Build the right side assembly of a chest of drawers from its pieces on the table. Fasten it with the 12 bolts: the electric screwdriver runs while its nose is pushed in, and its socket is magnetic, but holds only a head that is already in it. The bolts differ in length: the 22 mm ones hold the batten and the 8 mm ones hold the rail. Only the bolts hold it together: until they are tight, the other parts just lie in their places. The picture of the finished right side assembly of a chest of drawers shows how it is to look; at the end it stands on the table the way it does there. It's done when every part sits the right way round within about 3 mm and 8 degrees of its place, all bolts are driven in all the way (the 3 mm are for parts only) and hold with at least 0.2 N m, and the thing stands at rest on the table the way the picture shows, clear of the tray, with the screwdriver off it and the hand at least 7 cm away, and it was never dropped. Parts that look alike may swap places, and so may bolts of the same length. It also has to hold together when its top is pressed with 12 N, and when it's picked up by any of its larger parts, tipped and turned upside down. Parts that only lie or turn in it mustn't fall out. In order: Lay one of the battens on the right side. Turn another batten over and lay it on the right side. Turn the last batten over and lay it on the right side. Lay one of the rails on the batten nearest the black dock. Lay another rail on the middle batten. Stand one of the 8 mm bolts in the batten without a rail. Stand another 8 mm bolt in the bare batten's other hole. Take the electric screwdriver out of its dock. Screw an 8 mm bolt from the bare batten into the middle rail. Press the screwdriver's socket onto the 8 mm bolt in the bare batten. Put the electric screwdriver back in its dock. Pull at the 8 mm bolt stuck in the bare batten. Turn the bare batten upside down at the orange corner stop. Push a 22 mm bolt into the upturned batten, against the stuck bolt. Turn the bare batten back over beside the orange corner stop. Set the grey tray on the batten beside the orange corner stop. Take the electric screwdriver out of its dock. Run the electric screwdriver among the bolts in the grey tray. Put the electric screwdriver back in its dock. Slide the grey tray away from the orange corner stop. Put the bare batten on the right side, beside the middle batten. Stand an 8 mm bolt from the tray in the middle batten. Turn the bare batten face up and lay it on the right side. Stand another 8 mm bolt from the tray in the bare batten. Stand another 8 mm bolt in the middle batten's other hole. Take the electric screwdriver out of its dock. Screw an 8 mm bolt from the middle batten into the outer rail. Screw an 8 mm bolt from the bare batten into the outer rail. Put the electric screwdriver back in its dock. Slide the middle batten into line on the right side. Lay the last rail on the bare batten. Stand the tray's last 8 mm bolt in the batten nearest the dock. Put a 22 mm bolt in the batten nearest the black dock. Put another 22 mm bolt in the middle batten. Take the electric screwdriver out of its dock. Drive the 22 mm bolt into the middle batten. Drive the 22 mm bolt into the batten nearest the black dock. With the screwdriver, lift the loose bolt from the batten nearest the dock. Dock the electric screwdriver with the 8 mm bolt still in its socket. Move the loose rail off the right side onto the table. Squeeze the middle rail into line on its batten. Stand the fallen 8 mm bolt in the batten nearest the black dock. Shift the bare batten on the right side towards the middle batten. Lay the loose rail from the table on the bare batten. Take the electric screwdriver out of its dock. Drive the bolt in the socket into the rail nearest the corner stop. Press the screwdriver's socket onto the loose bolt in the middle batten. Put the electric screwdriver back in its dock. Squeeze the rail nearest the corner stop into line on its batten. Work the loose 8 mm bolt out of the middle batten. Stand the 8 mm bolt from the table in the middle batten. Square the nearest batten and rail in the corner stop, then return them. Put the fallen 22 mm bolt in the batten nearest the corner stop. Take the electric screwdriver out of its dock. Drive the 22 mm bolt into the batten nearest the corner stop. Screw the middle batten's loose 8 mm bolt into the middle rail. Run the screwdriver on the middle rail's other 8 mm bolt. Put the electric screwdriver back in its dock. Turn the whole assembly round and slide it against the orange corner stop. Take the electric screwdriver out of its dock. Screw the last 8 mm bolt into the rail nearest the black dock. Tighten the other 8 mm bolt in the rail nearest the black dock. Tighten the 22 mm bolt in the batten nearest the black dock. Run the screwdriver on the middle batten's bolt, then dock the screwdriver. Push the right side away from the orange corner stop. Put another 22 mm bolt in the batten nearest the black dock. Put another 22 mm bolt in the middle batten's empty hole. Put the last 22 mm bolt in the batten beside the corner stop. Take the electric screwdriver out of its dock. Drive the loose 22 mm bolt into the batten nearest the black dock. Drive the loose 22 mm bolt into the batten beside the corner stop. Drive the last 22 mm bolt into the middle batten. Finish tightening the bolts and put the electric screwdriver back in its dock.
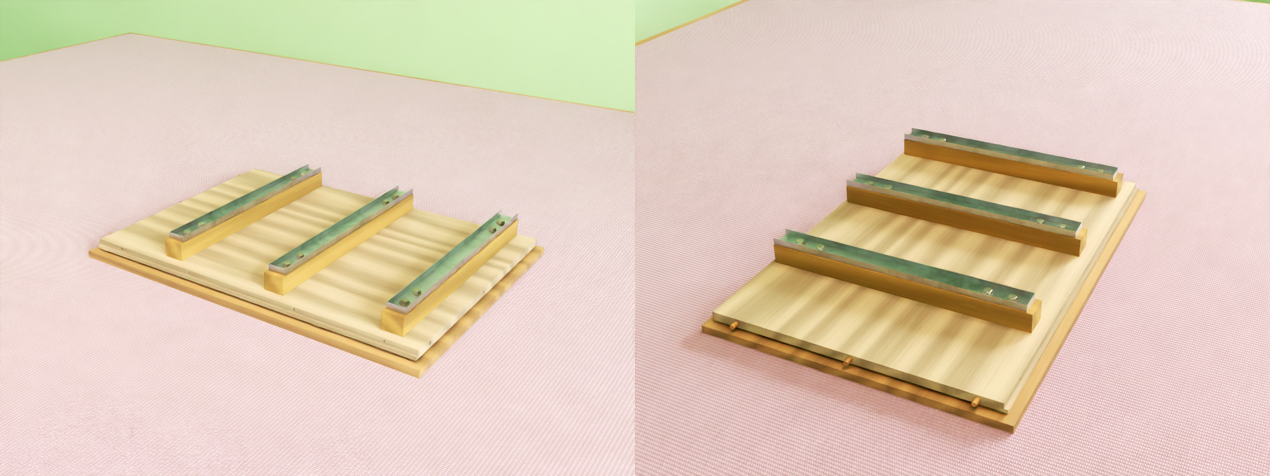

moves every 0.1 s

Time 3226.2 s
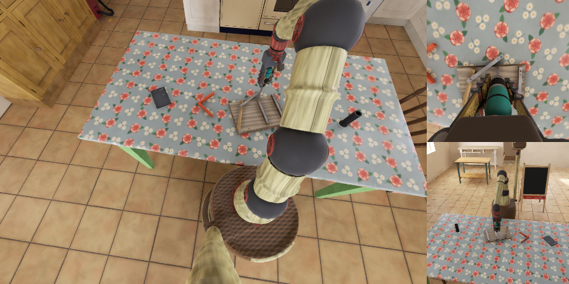C566 R569673417501600501597499523033e553550327

hold
hold
hold
hold
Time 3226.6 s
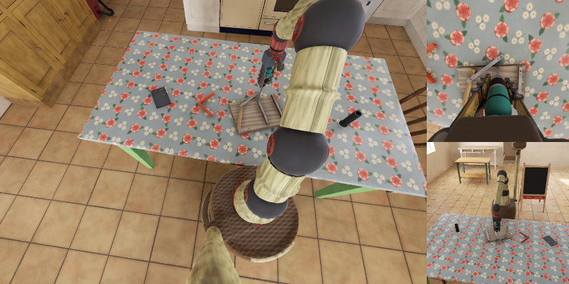C566 R569673417501600501597499523033e553550327

hold
hold
hold
hold
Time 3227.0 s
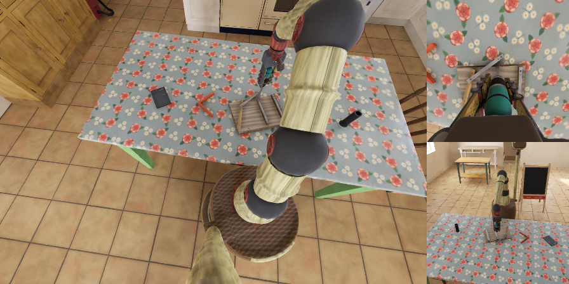C566 R569673417501600501597499523033e553550327

hold
hold
hold
hold
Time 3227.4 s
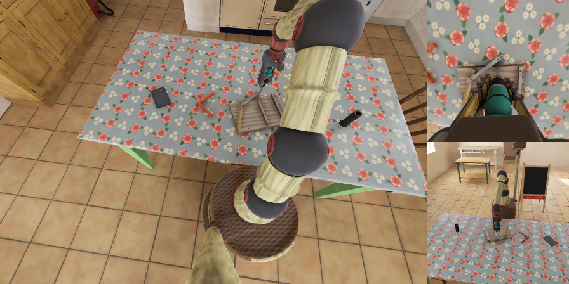C566 R569673417501600501597499523033e553550327

hold
hold
hold
hold
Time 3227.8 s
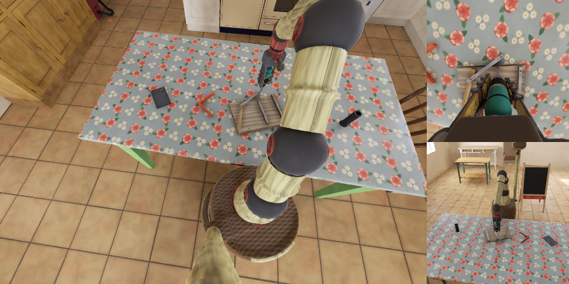C566 R569673417501600501597499523033e553550327

hold
hold
hold
hold
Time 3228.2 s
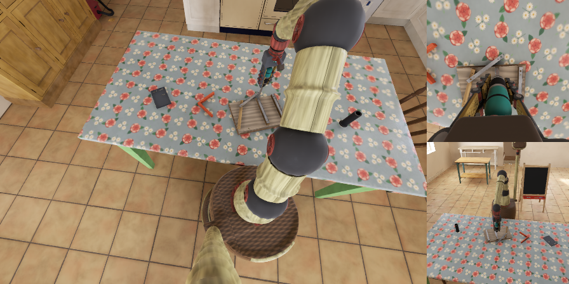C566 R569673417501600501597499523033e553550327

hold
hold
hold
hold
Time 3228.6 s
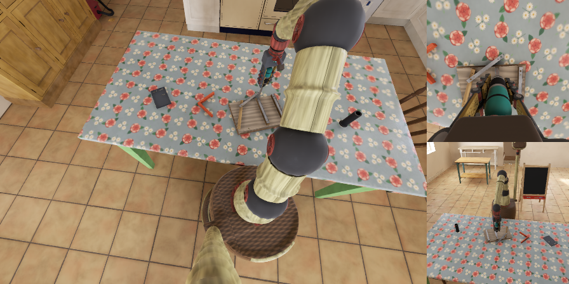C566 R569673417501600501597499523033e553550327

hold
hold
hold
hold
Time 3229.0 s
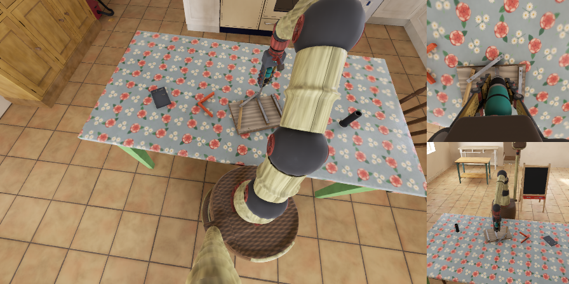C566 R569673417501600501597499523033e553550327

hold
hold
hold
hold
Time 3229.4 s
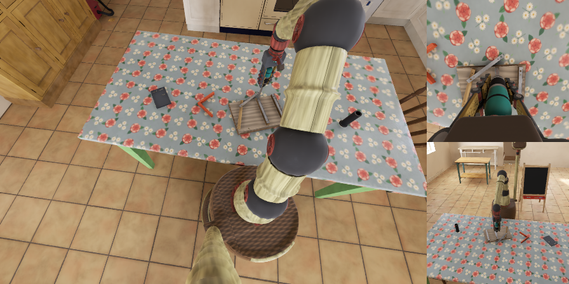C566 R569673417501600501597499523033e553550327

hold
hold
hold
hold
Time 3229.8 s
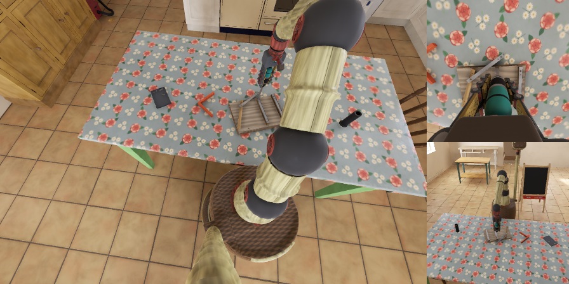C566 R569673417501600501597499523033e553550327

hold
hold
hold
hold
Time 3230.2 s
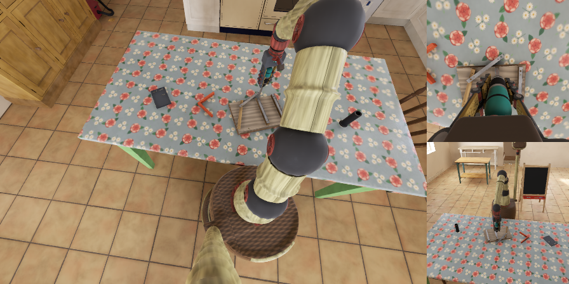C566 R569673417501600501597499523033e553550327

hold
hold
hold
hold
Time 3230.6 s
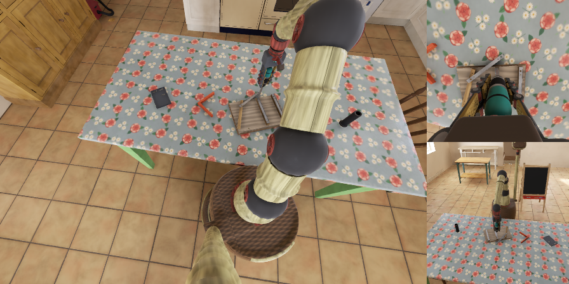C566 R569673417501600501597499523033e553550327

hold
hold
hold
hold
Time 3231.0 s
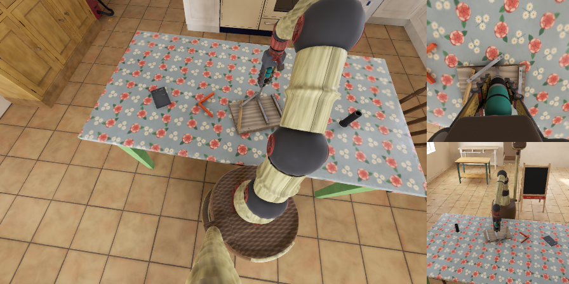C566 R569673417501600501597499523033e553550327

hold
hold
hold
hold
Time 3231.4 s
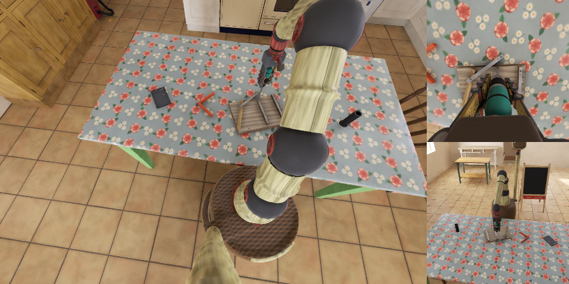C566 R569673417501600501597499523033e553550327

hold
hold
hold
hold
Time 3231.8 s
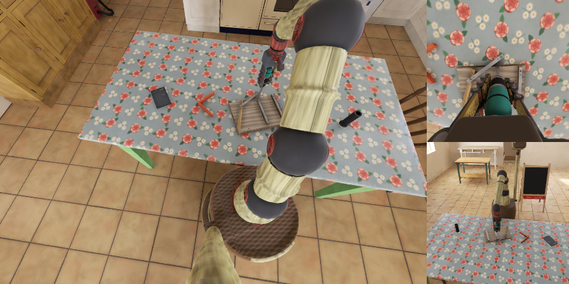C566 R569673417501600501597499523033e553550327

hold
hold
hold
hold
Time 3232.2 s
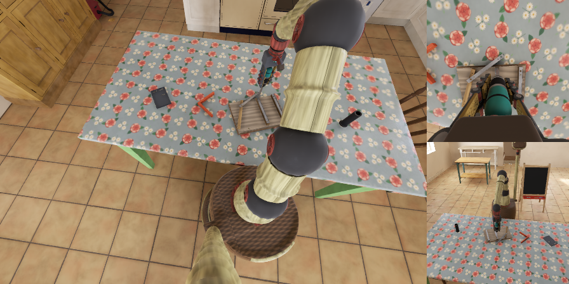C566 R569673417501600501597499523033e553550327

hold
hold
hold
hold
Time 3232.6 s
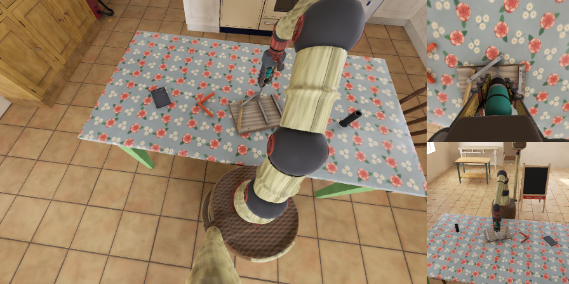C566 R569673417501600501597499523033e553550327

hold
hold
hold
hold
